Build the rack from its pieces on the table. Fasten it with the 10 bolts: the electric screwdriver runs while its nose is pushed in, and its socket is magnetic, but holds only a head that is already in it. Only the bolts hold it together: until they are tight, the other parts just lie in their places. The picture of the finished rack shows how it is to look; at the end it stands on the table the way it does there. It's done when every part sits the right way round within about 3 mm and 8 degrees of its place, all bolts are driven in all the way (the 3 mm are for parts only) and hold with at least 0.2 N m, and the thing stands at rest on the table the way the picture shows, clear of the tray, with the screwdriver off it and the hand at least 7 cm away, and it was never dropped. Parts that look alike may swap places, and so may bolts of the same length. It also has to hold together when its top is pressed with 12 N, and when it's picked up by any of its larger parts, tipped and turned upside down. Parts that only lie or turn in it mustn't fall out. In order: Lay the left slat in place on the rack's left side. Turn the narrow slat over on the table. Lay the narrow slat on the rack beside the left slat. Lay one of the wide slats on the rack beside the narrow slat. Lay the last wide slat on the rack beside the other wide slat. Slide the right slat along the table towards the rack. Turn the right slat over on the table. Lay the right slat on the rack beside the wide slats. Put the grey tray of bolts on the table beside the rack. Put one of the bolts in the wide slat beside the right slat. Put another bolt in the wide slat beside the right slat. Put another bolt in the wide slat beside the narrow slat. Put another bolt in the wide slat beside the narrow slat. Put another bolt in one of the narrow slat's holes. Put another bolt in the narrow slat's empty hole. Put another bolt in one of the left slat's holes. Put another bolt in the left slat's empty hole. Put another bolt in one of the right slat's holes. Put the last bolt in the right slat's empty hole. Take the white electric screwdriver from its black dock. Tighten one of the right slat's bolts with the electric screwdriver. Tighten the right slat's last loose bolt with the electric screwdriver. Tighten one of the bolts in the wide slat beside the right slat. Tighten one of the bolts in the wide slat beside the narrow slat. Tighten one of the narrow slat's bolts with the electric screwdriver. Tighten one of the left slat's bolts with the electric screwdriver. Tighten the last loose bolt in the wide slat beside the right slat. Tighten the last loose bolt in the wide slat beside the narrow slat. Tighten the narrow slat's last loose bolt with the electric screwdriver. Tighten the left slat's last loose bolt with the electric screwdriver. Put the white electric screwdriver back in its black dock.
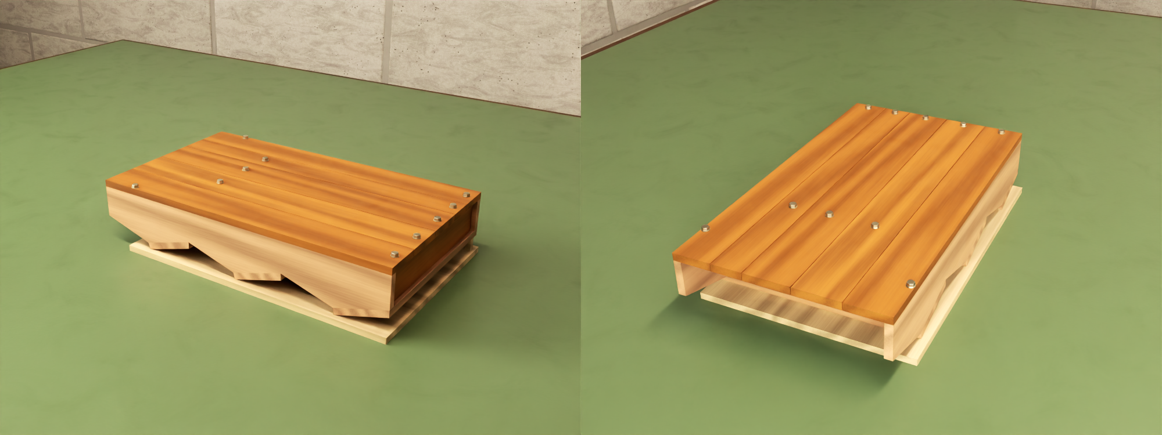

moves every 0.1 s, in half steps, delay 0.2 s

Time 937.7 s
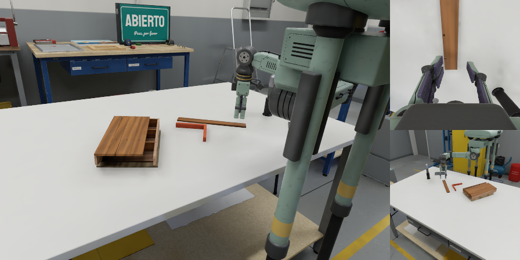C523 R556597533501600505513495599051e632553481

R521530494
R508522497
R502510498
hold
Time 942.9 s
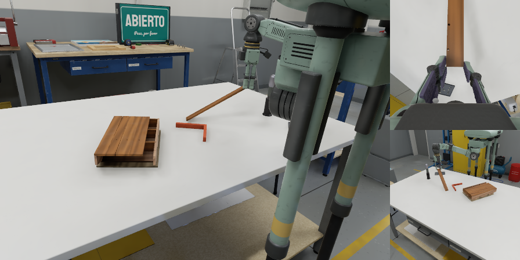C523 R559559548500600500489500599037e623520485

R481420528500486500500
R481428516502490500500
R469444505502494500500
R450460494e459474510
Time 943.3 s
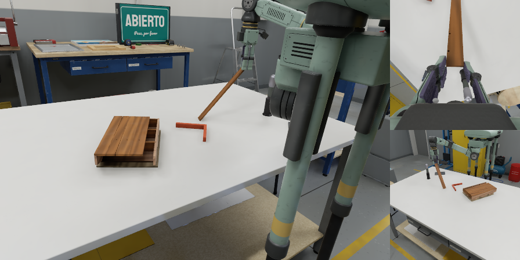C523 R556544553499600500480500598037e613512489

R429470486
R415474483
R409482482e444482519
R405488482
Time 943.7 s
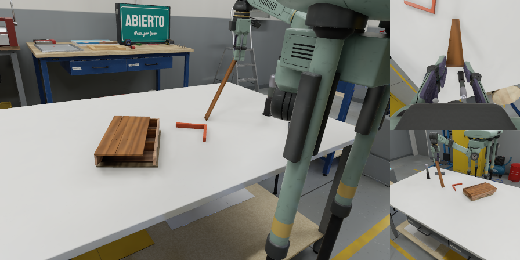C523 R543536550500600500479500598037e603508491

R403496480
R400506477
R400512475
R404516478
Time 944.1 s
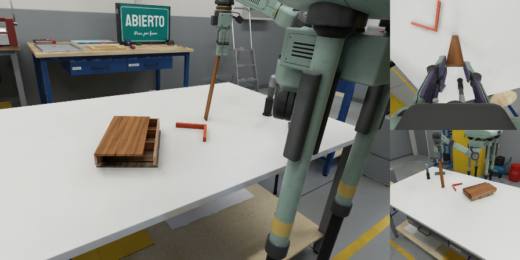C523 R522534546500600500479500598037e590506495

R403520480
R403526480e431506512
R404532478
R406538478500500498500
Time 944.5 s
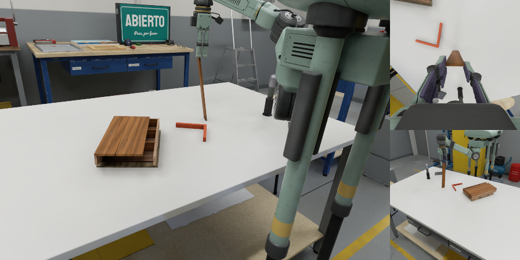C523 R502537541500600500479500598037e575507499

R406546478e425516508
R409550480501500494500
R415554483503500492500
R419560483503500488500e418520495
